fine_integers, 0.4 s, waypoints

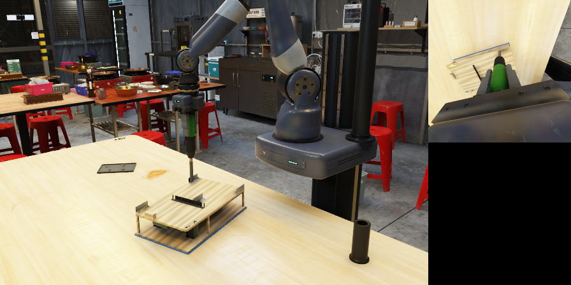R 350 -191 1006, 1 -1 -100, -94 -33 -1, 30. Base. Camera 1016 822 1332, -57 -77 -29, -79 61 -3
35005,-19074,100613,25662,-18121,143,3030,0,0,0

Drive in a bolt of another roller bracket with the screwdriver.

34973,-18909,100133,25695,-18149,106,0,-1,15,0
